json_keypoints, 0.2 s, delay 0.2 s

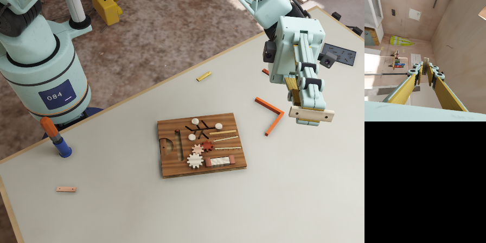R 949 316 691, 70 -63 33, -24 22 94, 17. Base. Camera 1094 -7 1103, -47 29 -83, 54 84 -1
{"arm": {"points": [865.2, 392.1, 651.5, 953.6, 312.0, 673.9, 944.7, 320.2, 708.5]}, "base": [0.0, 0.0, 0.000]}

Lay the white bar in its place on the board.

{"arm": {"points": [859.5, 394.8, 642.6, 946.0, 316.6, 672.6, 941.1, 321.0, 691.5]}}
